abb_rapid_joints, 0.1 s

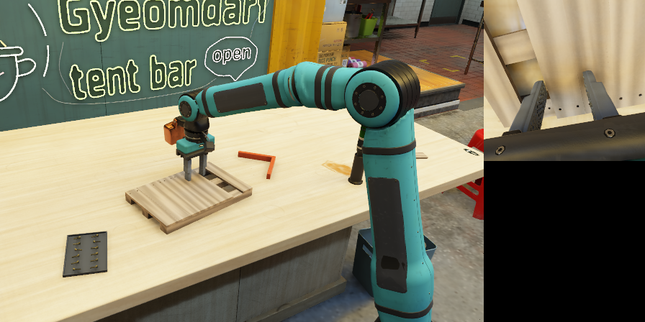R joints -12 13 101 0 66 6, 744 151 40, 1 0 -100, -11 99 0, 44. Base. Camera -257 784 725, 68 -56 -47, -60 -80 7
MoveAbsJ [-12.5,12.8,101.2,-0.2,65.6,6.0], vmax, fine, tool0;
g_MoveTo 44.3;
Set_base [0.0,0.0,0.0];

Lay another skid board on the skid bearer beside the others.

MoveAbsJ [-12.4,12.8,101.0,-0.2,65.9,5.9], vmax, fine, tool0;
g_MoveTo 52.3;
Set_base [0.0,-0.2,0.0];
